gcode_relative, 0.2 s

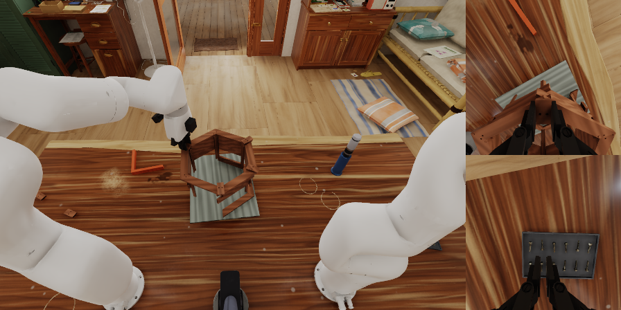R 246 -697 65, -4 -19 -98, -98 18 1, 8. L 485 152 201, 0 0 -100, 90 -43 0, 21. Camera -83 -3 804, 64 -2 -77, -4 -100 0

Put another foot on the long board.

T1 G91 G1 X0.0 Y0.0 Z0.0 A0.0 B0.0 C0.0 S9.0
T2 G91 G1 X0.3 Y-1.0 Z0.2 A0.0 B0.0 C0.0 S0.0
